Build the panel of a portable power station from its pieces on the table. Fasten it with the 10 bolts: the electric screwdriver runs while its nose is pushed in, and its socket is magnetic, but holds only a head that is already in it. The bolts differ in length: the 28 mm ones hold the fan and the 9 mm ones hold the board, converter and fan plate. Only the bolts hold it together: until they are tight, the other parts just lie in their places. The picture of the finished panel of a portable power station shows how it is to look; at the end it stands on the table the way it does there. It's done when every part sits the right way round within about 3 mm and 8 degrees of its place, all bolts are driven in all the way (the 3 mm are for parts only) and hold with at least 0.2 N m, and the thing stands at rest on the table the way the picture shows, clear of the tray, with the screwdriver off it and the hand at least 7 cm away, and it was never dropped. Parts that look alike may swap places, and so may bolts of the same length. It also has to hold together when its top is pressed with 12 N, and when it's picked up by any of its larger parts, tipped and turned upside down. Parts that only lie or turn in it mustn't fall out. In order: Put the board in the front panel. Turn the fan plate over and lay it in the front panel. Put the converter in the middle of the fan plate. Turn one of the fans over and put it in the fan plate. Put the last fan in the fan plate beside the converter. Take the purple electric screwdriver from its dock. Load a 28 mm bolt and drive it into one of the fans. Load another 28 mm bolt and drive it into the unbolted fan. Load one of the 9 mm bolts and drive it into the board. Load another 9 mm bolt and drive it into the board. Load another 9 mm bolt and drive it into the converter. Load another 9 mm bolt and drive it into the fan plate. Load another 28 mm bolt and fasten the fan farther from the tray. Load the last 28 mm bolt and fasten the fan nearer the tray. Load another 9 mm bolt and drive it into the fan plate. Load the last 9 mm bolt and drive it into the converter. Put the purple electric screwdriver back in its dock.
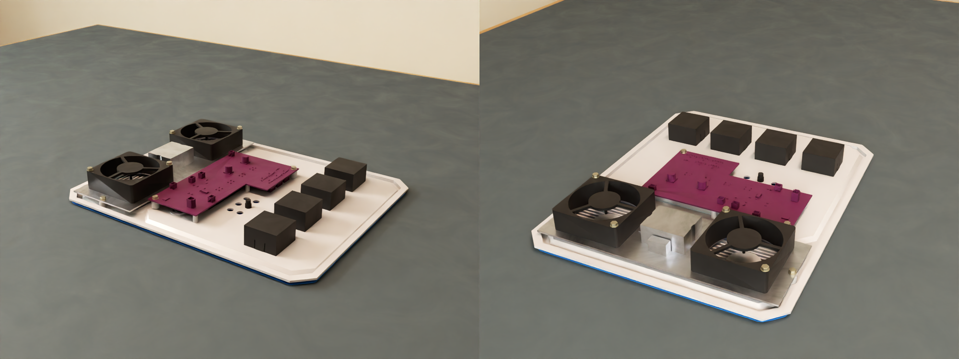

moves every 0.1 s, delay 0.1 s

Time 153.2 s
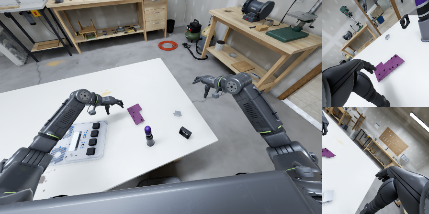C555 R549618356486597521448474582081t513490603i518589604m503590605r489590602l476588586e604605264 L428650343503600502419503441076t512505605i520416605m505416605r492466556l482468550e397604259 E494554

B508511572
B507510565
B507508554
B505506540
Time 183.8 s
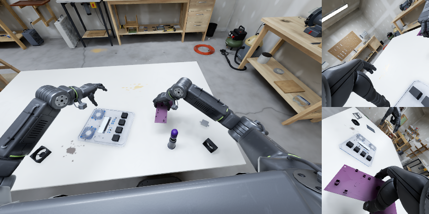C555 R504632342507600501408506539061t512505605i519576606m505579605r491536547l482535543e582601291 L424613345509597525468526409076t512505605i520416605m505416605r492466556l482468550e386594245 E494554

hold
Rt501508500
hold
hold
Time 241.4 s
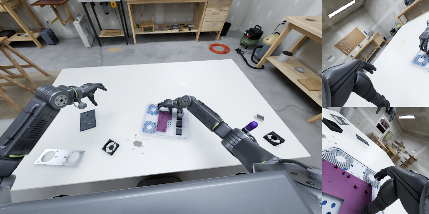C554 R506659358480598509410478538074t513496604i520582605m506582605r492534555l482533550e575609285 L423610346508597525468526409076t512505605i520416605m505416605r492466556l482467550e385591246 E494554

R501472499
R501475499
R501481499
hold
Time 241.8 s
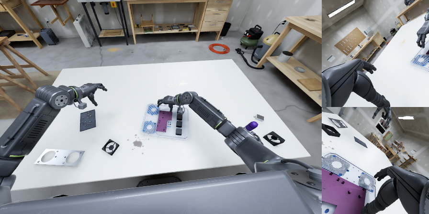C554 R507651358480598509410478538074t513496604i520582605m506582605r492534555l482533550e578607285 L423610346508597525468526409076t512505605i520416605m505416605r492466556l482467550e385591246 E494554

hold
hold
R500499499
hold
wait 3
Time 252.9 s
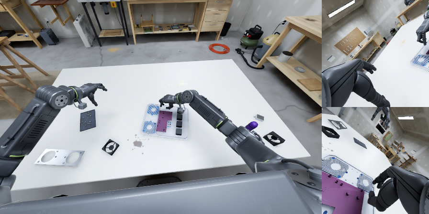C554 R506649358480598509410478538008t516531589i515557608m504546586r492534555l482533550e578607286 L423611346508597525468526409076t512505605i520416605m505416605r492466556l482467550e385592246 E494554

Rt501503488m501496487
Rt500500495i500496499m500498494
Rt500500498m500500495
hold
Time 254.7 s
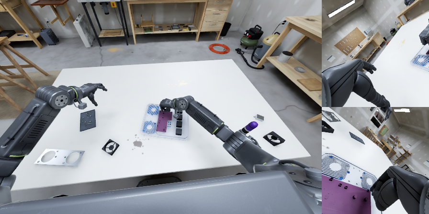C554 R503656355482598511416479550000t518537568i515540605m505537562r492534555l481532550e576611281 L423610346508597525468526409076t512505605i520416605m505416605r492466556l482467550e385592246 E494554

R498516497500503500500
R499511498
R500508498
R501505499
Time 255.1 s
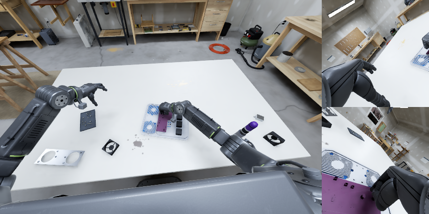C554 R501662354483598511419479554000t518537568i515540605m505537562r492534555l481532550e574613280 L423611346508597525468526409076t512505605i520416605m505416605r492466556l482467550e385592246 E494554

hold
R501501499
hold
hold
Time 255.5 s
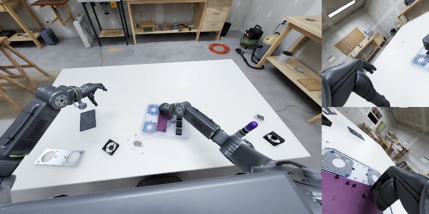C554 R501663354483598511419479554000t518537568i515540605m505537562r492534555l481532550e573613279 L423611346508597525468526409076t512505605i520416605m505416605r492466556l482467550e385592246 E494554

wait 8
R501501499
R501502499
R500504499
R500504499
R500504499
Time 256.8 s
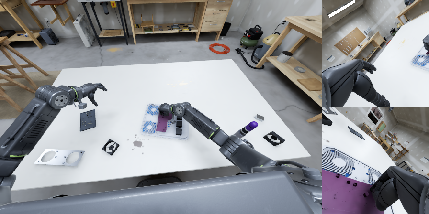C554 R502664354483598511419479554000t518537568i515540605m505537562r492534555l481532550e573613279 L423611346508597525468526409076t512505605i520416605m505416605r492466556l482467550e385592246 E494554

R501504499
R501504499
Ri500501500
hold
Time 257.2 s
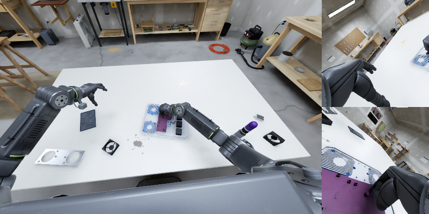C554 R501665354482598512419479554000t518537568i515540605m505537562r492534555l481532550e573613280 L423610346508597525468526409076t512505605i520416605m505416605r492466556l482467550e385592246 E494554

hold
R501503499i499501500
Ri499501500
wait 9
Ri499502500
hold
hold
hold
hold
Ri499502500
Ri499503500
hold
hold
hold
Ri499503500
R501502499i499504500
R501500499
R501497499i499505501
R501492499i499505501
R501486499i499506501
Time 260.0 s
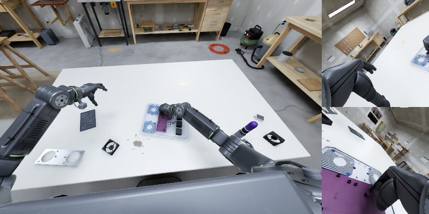C554 R501665354483598511419479554000t518537568i515540604m505537562r492534555l481532550e573613280 L423611346509597525468526409076t512505605i520416605m505416605r492466556l482467550e386592246 E494554

R501481499i500502501
R501480499i500500501
R501484499i500499500
hold
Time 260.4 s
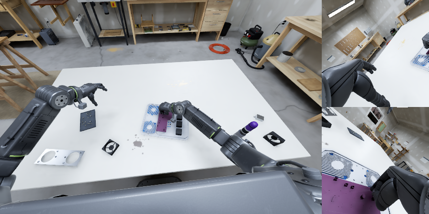C554 R502660354483598512419479554000t518537568i514541605m505537562r492534555l481532550e574613279 L423610346508597525468526409076t512505605i520416605m505416605r492466556l482467550e385591246 E494554

hold
hold
R500499499
hold
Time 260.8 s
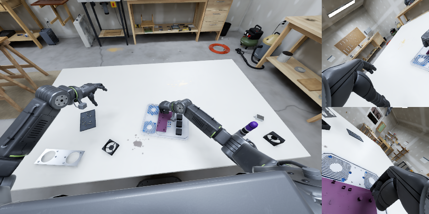C554 R502658354483598511419479554000t518537568i514540605m505537562r492534555l481532550e575612280 L423610346509597525468526409076t512505605i520416605m505416605r492466556l482467550e385592246 E494554

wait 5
R502499499
R510499499
R521498498
R533498498
R541500497
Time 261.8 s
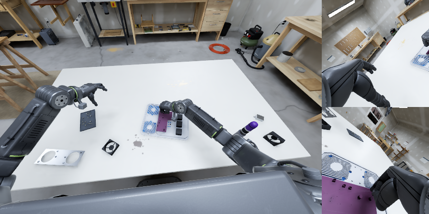C554 R504658354483598512419479554000t518537568i514540605m505537562r492534555l481532550e576612279 L423611346509597525468526409076t512505605i520416605m505416605r492466556l482467550e386592246 E494554

R538505497
R530511497
R519513498
R510512498
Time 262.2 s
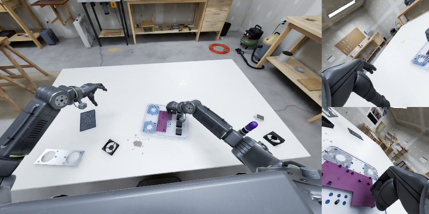C554 R514659353483598512419479554000t518537568i514540605m505537562r492534555l481532550e584610277 L423610346508597525468526409076t512505605i520416605m505416605r492466556l482467550e385592246 E494554

R504509499
R502508499
R501506499
R501503499
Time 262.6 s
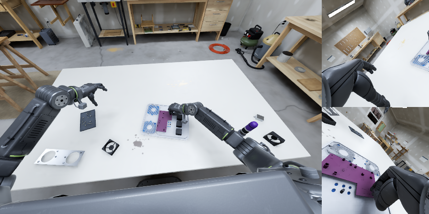C554 R517663353483598511419479554000t518537568i514540605m505537562r492534555l481532550e584610276 L423611346508597525468526409076t512505605i520416605m505416605r492466556l482467550e385592246 E494554

hold
hold
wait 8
R500501499
R500502499
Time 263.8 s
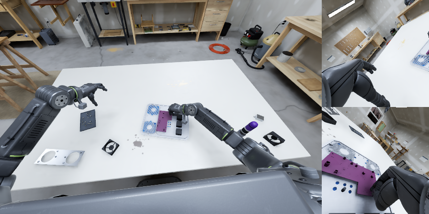C554 R517663353483598511419479554000t518537568i514540605m505537562r492534555l481532550e584611276 L423610346508597525468526409076t512505605i520416605m505416605r492466556l482467550e385592246 E494554

R500503499
R501504499
R501504499
R501505499
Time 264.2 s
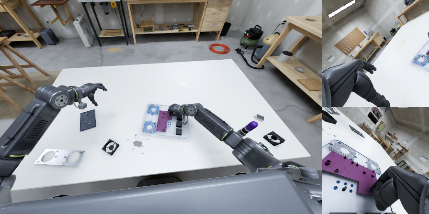C554 R517665353483598511419479554000t518537568i514540605m505537562r492534555l481532550e584611276 L423610346508597525468526409076t512505605i520416605m505416605r492466556l482467550e385592246 E494554

R500505499
hold
R501504499500500500500
R501503499
hold
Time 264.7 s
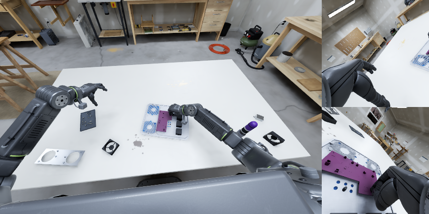C554 R517665353482598512419479554000t518537568i515540604m505537562r492534555l481532550e583611276 L423611346509597525468526409076t512505605i520416605m505416605r492466556l482467550e385592247 E494554

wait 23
R501501499
R501498499
R501493499
R501487499
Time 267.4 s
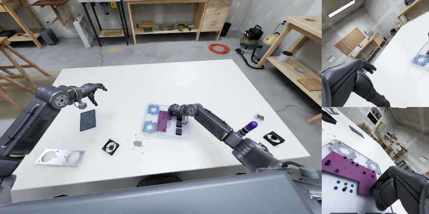C554 R517665353482598512419479554000t518537568i514540605m505537562r492534555l481532550e584611276 L423611346508597525468526409076t512505605i520416605m505416605r492466556l482467550e385592246 E494554

R501481499
R501480499
R501484499
hold
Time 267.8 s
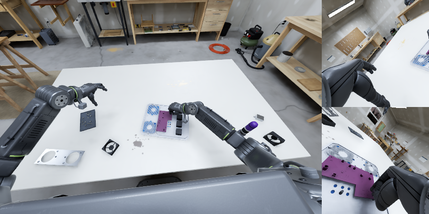C554 R517660353483598512419479554000t518537568i514540605m505537562r492534555l481532550e585610276 L423610346508597525468526409076t512505605i520416605m505416605r492466556l482467550e385591246 E494554

hold
hold
hold
hold
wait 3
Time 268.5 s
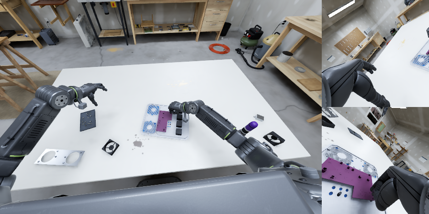C554 R517658353482598512419479554000t518537568i514540605m505537562r492534555l481532550e586610276 L423611346508597525468526409076t512505605i520416605m505416605r492466556l482467550e385592246 E494554

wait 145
R500497499
R500490499
R500482499
R500477499
R501477499
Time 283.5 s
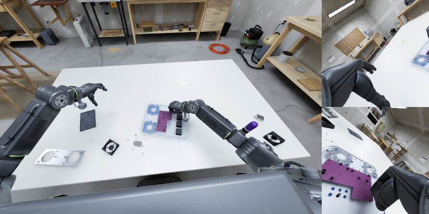C554 R517656353482598512419479554000t518537568i514540605m505537562r492534555l481532550e587609276 L423611346508597525468526409076t512505605i520416605m505416605r492466556l482467550e385592246 E494554

R501479499
R501483499
hold
R500494499
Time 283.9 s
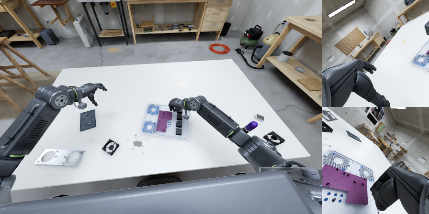C554 R517650353483598512419479554000t518537568i514540605m505537562r492534555l481532550e588608277 L423611346508597525468526409076t512505605i520416605m505416605r492466556l482467550e385592246 E494554

hold
hold
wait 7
B500501500
B500507500
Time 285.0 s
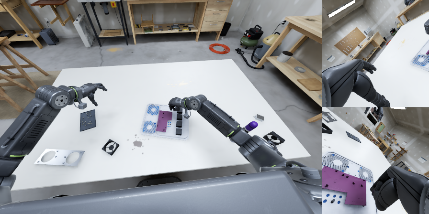C554 R517648353482598512419479554000t518537568i514540605m505537562r492534555l481532550e589607277 L423610346508597525468526409076t512505605i520416605m505416605r492466556l482467550e385592246 E494554

B500519500
R499499499 B500532500
B501544500
B501553500
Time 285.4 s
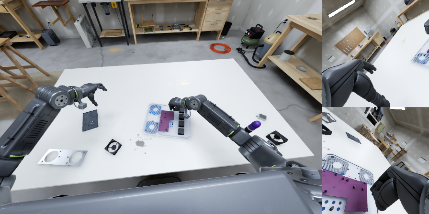C554 R514649354482598512419478555000t518537568i514540605m505537562r492534555l481532550e584608278 L420611348508597525468526409076t512505605i520416605m505416605r492466556l482467550e381592248 E494554

B501559500
B501562500
R501499499 B501563500
B500560500
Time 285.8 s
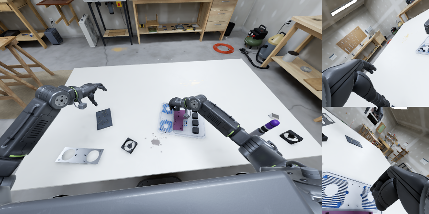C554 R512649352482598512419479555000t518537568i514540605m505537562r492534555l481532550e583609276 L417612346509597525468526409076t512505605i520416605m505416605r492466556l482467550e379593246 E494554

B500554500
B501546500
B501536500
B500523500
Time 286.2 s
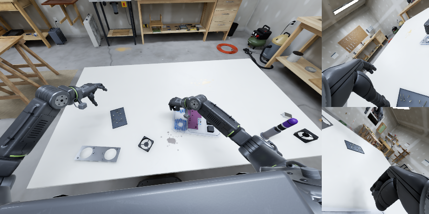C554 R517648352483598512418479554000t518537568i514540605m505537562r492534555l481532550e590607277 L423611345509597525469526409076t512505605i520416605m505416605r492466556l482467550e386592245 E494554

B500510500
hold
hold
hold
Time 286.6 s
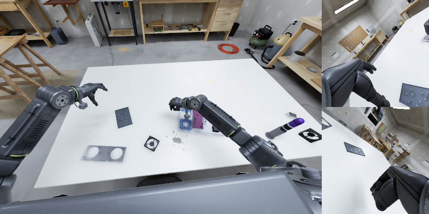C554 R515650353483598512419479555000t518537568i514540605m505537562r492534555l481532550e586609276 L421613347509597525468526409076t512505605i520416605m505416605r492466556l482467550e383594247 E494554

hold
hold
hold
hold
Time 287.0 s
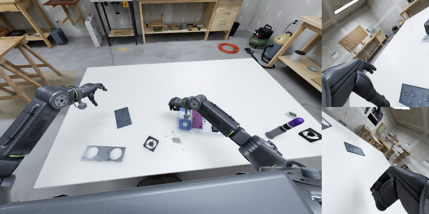C554 R513650353483598512419479555000t518537568i514540605m505537562r492534555l481532550e585610276 L419613346509597525468526409076t512505605i520416605m505416605r492466556l482467550e381594247 E494554

hold
hold
hold
hold
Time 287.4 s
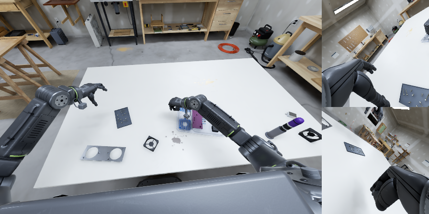C554 R513650353482598512419479555000t518537568i514540605m505537562r492534555l481532550e584610276 L419613346509597525468526409076t512505605i520416605m505416605r492466556l482467550e381594247 E494554

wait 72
R501495499 L502501496500502500500t500499500i500501500
R502484499 L504504490499506501500t500493501i500504501m500503500r500500499l500500499
R506471500500502500500 L508509481499511502500t501484502i499508501m500508500r500500497l500500498
R513459501501505500500 L511514473498516503500t501471500i499514501m500514499l501500498
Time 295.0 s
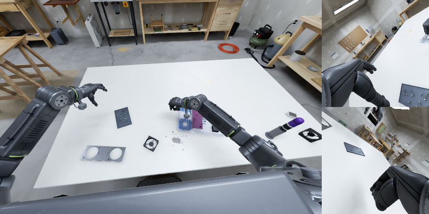C554 R514649353482598512419479555000t518537568i514540605m505537562r492534555l481532550e585609276 L420613346509597524466526410074t512504605i520417606m505416605r492466556l482467550e381593246 E494554

R523452503501508501500 L513517466498520504500t501473499i499514501m500514499l501500498
R534451504501512501500 L515520462497523504500t502472494i499515499m500515498r500500498l501499498
R543453506501515502500 L516521461497524504500t499509499i501504499m500503501r500500502l500500501
R549456508501517502500 L516521460496525504500t499521500i501494499m500495501r500500502
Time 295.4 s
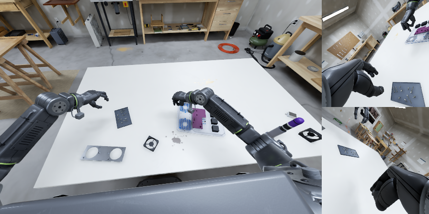C554 R519636354483598514423478560000t518537568i514540605m505537562r492534555l481532550e591606276 L423618337509597521449522417028t514474605i519433607m505432604r492466553l483467548e378590241 E494554

R551459509501518501500 L517521460496525504500t499516501i501499499m500500501r500500502
R550461508502518501500 L517522460496525504500t500510500i500496500m500497500r500500501l500500501
R547464507502517501500 L517522460497525504500r500500501l500500501
R541468506502515501500 L517522460497525504500m500498500
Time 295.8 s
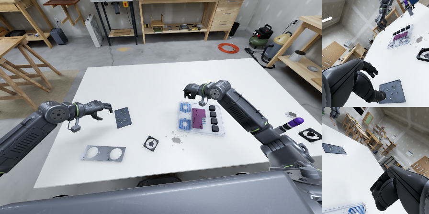C554 R534623357484597518436476573000t518537568i514540605m505537562r492534555l481532550e599600273 L428625325509598515428517432043t513488605i520433605m505432605r492466555l482467549e375587236 E494554

R534473505501512501500 L516522459497525504500t500499500i500502500m500502500
R526479504501509501500 L516521459496525504500
R519485503500507500500 L517522459496525504500t500495500m500504500
R511491501500504500500 L517521460496525505500t500497500m500502500
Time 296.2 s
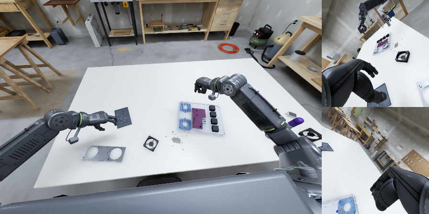C554 R546614359486597522447474581000t518537568i514540605m505537562r492534555l481532550e605595270 L433632313508599510412512453045t513490605i520432606m505432605r492466555l482467550e374585234 E494554

L517521460496525505500t500488498i500505499m500506499r500500499l500500499
L517521460497525504500t501476494i499512498m500512497r500500497l500500498
R501499499 L516525460497525504500t502475494i499513498m500513497l501500498
L515531462497524504500t503472489i499517496m499516495l501500498
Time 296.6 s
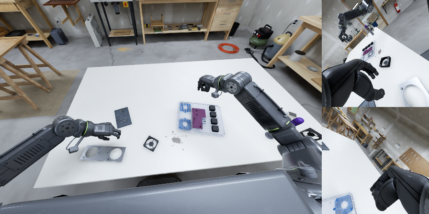C554 R548612359487597522450474583000t518537568i514540605m505537562r492534555l481532550e606594270 L438639300504600504403505477028t513479603i520437605m505438604r492466554l482467549e375586233 E494554

L513536466497521504500t499512504i501498501m500497502r500500502l500500501
L510539475497516503500t498519506r500500502
L506537483498510502500
L503532491r500500501l500500501
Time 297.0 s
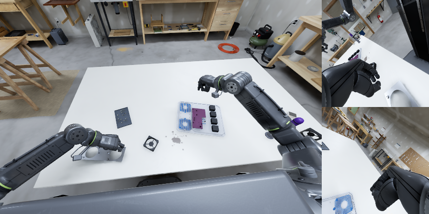C554 R549612359487597522450474583000t518537568i514540605m505537562r492534555l481532550e606594270 L442649290501600501400501500014t513471603i520444605m505444604r492467554l482468549e377591233 E494554

L502524495
hold
L501507498
hold
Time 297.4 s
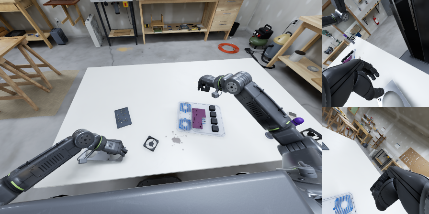C554 R548612359487597522450474583000t518537568i514540605m505537562r492534555l481532550e606594270 L443658288500600500400500505028t513481605i520441605m505441605r492467555l482468550e379595232 E494554

hold
hold
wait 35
L500503500
L499513501501501499500
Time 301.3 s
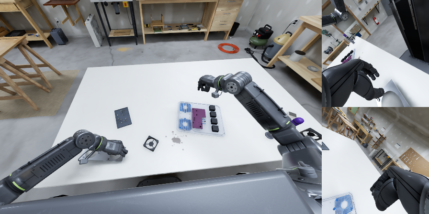C554 R548612359487597522450474583000t518537568i514540605m505537562r492534555l481532550e606594270 L443658288500600500400500505028t513481605i520441605m505441605r492467555l482468550e380595232 E494554

L498523503
L498528503502501499500
L499526502
L500520501
